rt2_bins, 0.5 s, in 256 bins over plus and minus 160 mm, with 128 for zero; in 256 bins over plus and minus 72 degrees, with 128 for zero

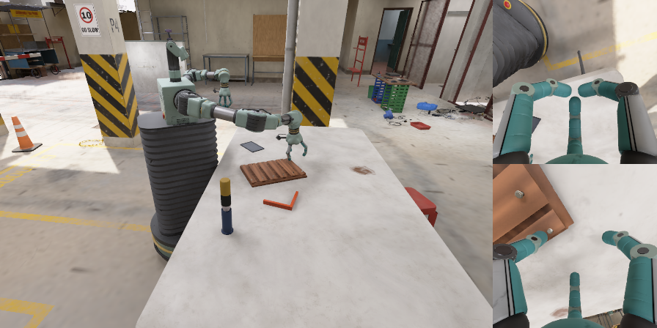R 612 -358 44, 18 9 -98, 88 43 20, 89, tips 0 -53 146, 46 26 147, -46 26 147. L 415 339 170, 0 0 -100, 31 95 0, 12, tips 0 14 132, 12 -7 132, -12 -7 132. Base. Camera -172 -1520 702, 33 82 -47, 93 -38 0

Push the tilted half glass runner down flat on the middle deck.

0 129 130 128 128 128 128 96 128 128 128 128 128 128 128 128 128 128 128 128 128 128 128 233 128 128 128 128 128 128 128 128 128 128 128 128
